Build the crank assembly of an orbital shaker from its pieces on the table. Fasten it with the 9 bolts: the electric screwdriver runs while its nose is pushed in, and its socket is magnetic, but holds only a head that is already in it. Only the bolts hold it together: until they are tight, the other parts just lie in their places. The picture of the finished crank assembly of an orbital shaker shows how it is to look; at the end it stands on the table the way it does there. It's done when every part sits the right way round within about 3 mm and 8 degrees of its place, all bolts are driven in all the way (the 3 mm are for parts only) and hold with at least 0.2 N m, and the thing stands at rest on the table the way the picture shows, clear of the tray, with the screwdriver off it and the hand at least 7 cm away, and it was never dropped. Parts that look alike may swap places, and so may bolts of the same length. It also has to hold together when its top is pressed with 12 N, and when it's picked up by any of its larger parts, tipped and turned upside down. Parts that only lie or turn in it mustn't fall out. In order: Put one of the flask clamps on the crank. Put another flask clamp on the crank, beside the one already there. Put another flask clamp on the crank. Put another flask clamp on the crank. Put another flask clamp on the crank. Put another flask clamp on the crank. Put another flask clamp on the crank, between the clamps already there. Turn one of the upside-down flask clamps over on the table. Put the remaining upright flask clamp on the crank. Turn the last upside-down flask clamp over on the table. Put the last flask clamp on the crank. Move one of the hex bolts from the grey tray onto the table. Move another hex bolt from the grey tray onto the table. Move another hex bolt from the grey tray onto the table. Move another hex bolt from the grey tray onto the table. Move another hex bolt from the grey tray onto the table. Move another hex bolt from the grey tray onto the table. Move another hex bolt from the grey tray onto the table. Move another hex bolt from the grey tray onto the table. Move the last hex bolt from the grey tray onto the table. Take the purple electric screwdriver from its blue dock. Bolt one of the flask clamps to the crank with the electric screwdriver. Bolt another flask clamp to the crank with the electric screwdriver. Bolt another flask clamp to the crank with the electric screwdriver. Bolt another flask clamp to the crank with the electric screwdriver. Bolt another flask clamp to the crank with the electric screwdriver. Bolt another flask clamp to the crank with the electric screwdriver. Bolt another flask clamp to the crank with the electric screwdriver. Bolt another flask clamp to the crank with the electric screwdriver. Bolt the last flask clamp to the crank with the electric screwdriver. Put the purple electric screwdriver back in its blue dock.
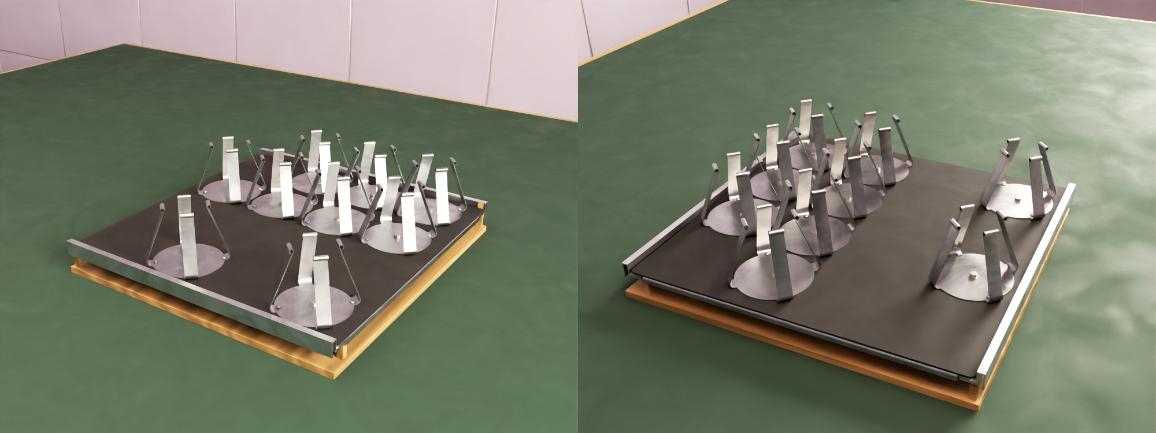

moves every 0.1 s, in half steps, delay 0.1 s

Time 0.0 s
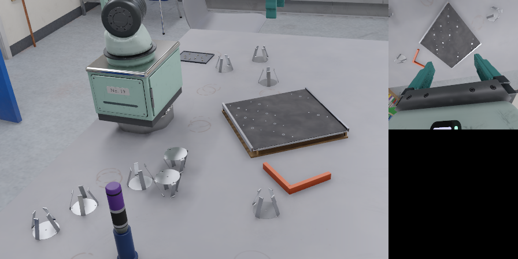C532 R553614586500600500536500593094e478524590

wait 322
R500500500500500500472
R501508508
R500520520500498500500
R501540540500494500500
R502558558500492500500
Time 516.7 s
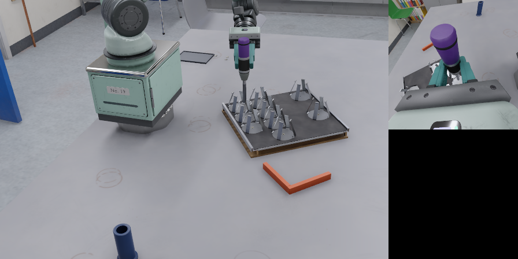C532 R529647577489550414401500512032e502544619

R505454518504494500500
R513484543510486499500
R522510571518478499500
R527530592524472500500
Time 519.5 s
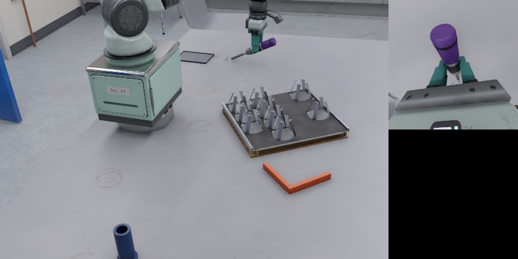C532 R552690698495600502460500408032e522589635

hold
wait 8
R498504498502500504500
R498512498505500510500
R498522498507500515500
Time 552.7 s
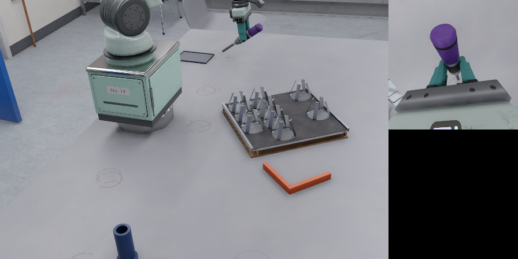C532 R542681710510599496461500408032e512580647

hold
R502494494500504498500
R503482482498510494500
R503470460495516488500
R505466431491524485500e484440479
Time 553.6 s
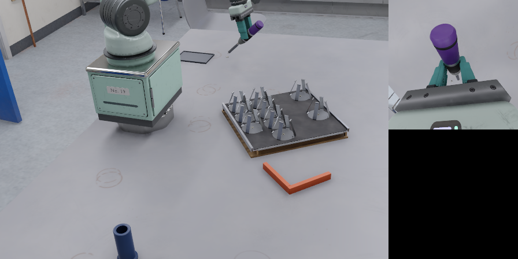C532 R543673691522596484440500420032e507565642

R501464386479538482500
R501462384477538482500
R501460384477538484500
R501458388477538486500
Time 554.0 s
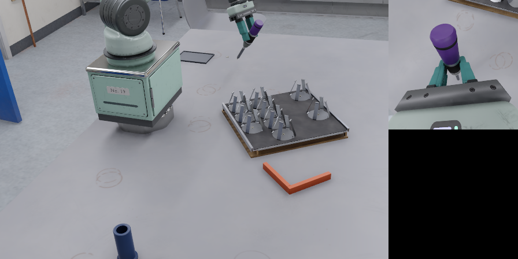C532 R544666667528589464421500438032e501554638

R499458388475538488500
R497458386473538488500
R497458386473536490500
R497458386473536492500
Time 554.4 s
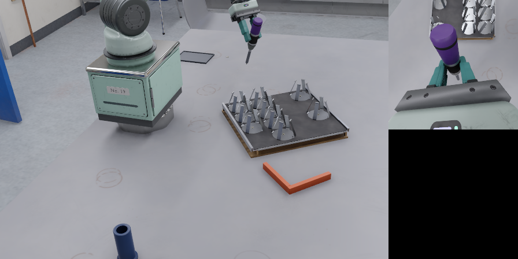C532 R544657644524579444408500461032e498549635

R495456384471538494500
R493458386472538496500
R495460386472538498500
R495466390474536498500
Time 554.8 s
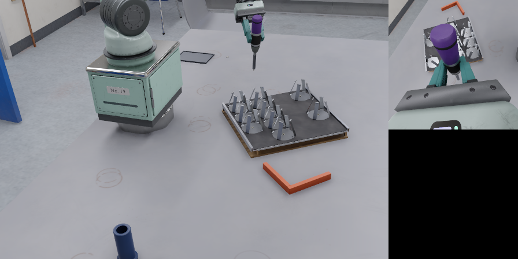C532 R543649620510565425401500486032e499547631

R496484402476532500500
R498512426480524502500
R498536454486516501500
R498552478
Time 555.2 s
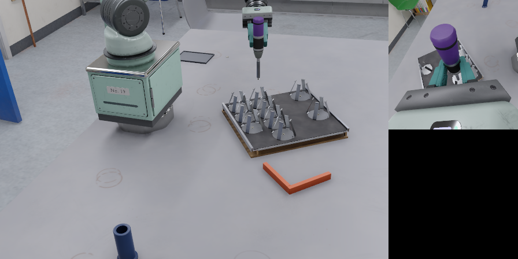C532 R543647600491551415400500510032e506552628

R499554492498502500500
R500544498
R500528500
hold
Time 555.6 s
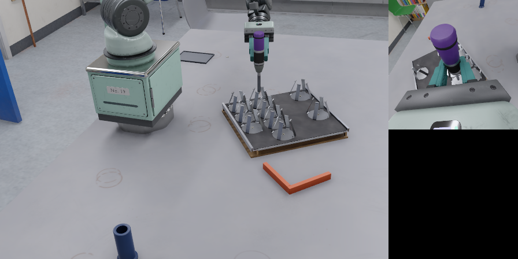C532 R543656598489550414401500512032e510558630

R500502502
hold
hold
hold
hold
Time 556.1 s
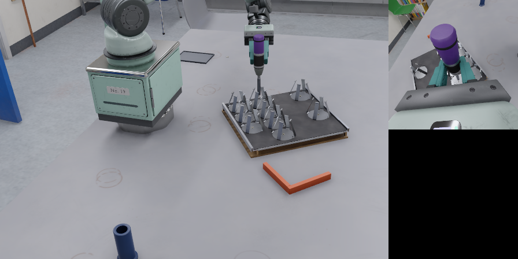C532 R543658598490550414401500512032e510559630

hold
hold
hold
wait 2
R500504500
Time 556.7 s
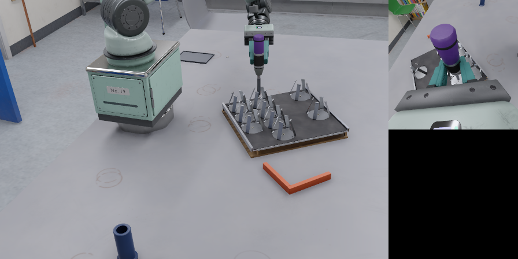C532 R543658598490550414401500512032e510559630

R502518500
R502530502
R502530502
R502522502
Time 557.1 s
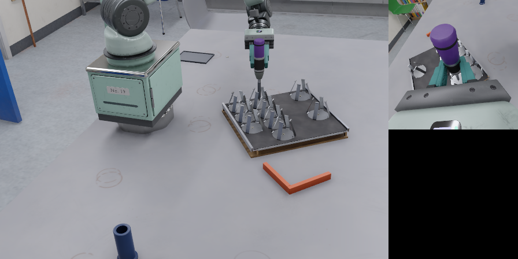C532 R543663598490550414401500512032e512563631

R500516502
R500514500
hold
hold
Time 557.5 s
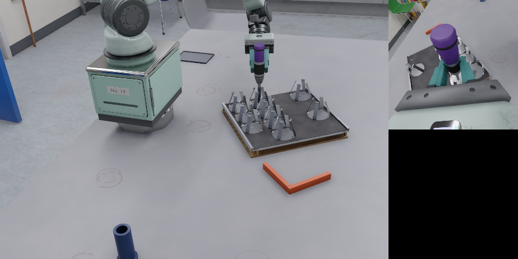C532 R543666598490550414401500512032e514565632

hold
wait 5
R500500502
R500502502
R500502504
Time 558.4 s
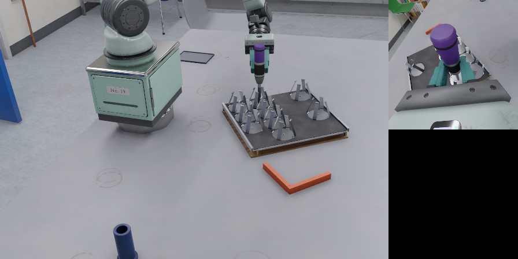C532 R543666598490550414401500512032e514565632

R500502506
R498504504
R496504500
R496504496
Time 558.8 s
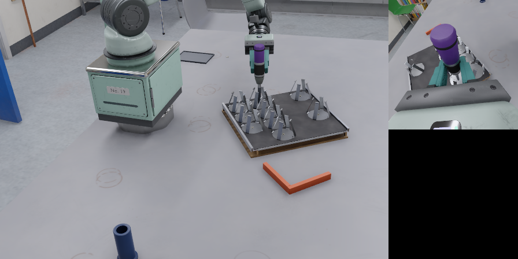C532 R543666599490549413401500512032e514566633

R498504494
R502502496
R504502498
R504502502
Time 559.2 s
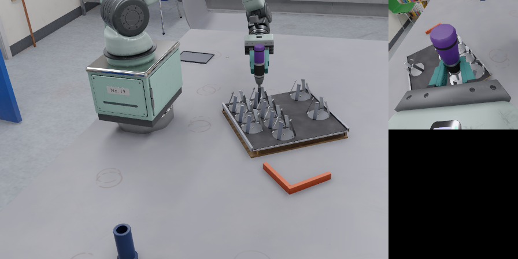C532 R543666598490550414401500512032e514565632

R500502504
R498502504
R496504502
R496504498
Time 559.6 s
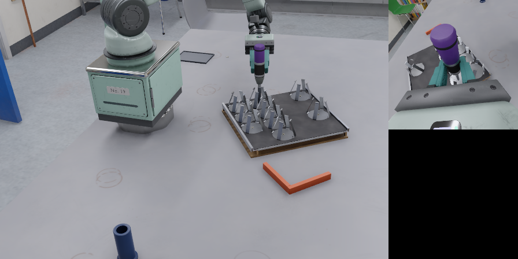C532 R543666599490549413401500512032e514566632

R498502496
hold
R500502500
hold
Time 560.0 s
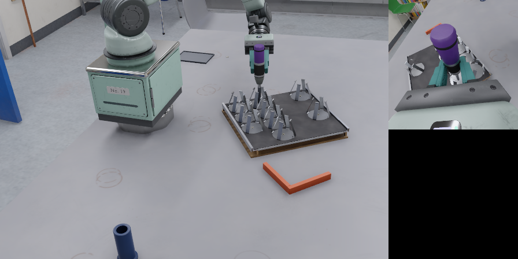C532 R543666598490550414401500512032e514565632

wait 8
R500504500
R500506500
hold
R500506500
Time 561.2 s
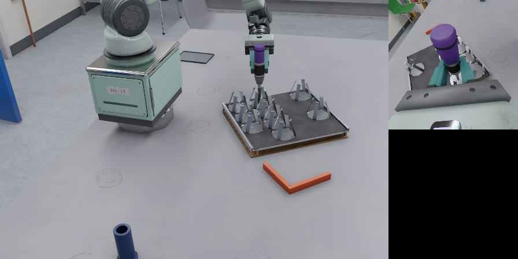C532 R543667598490549413401500512032e514566632

hold
R498506500
hold
hold
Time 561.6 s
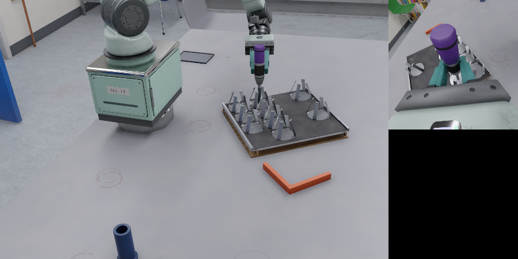C532 R543667598490549413401500512032e514566632

R500506498
hold
hold
R498506500
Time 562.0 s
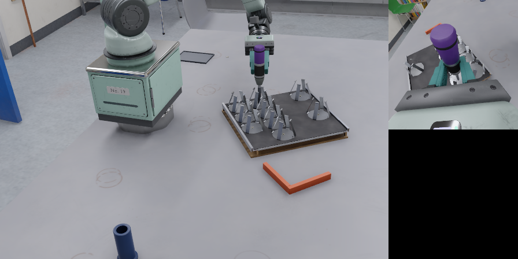C532 R543667598490549414401500512032e514566632

hold
hold
R500506498
hold
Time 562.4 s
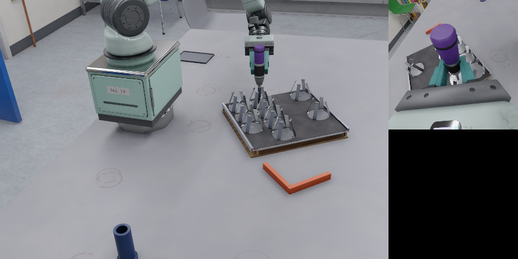C532 R543667598490549413401500512032e514567633

hold
R498506500
hold
hold
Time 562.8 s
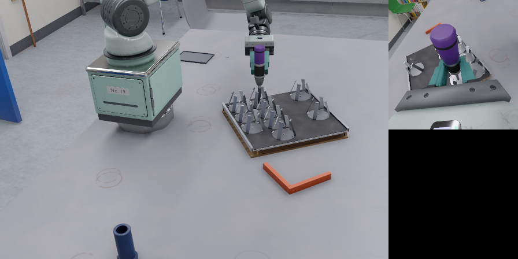C532 R543667598490549414401500512032e514567632

hold
R500508498
hold
R500506500
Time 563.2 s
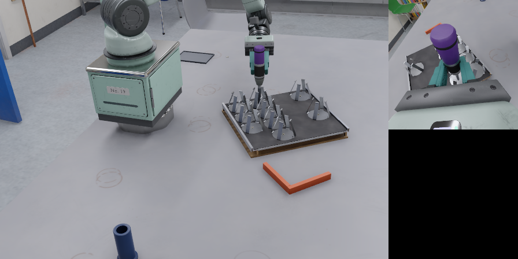C532 R543667598490549413401500512032e514567633

R498504500
hold
hold
R500506498
